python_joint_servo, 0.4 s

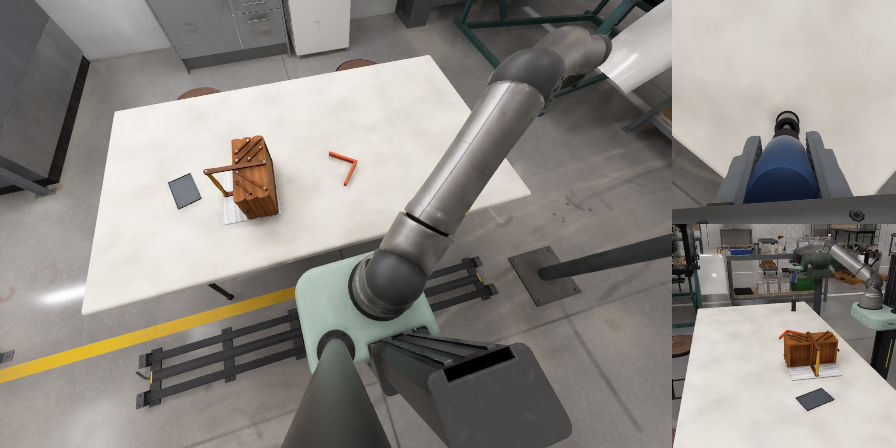R joints 48 54 -25 58 35 79 62, 418 -544 260, 19 18 -96, 70 -72 0, 34. Torso joints 567. Base. Camera -10 134 795, 39 -11 -91, -28 -96 0
arm.servo_j([0.846, 0.947, -0.440, 1.004, 0.617, 1.379, 1.074])
arm.gripper.move(0.034)
torso.move(0.567)
base.move(0.000, 0.000, 0.000)

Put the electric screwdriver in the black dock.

arm.servo_j([0.846, 0.996, -0.421, 1.058, 0.633, 1.284, 1.037])
arm.gripper.move(0.024)
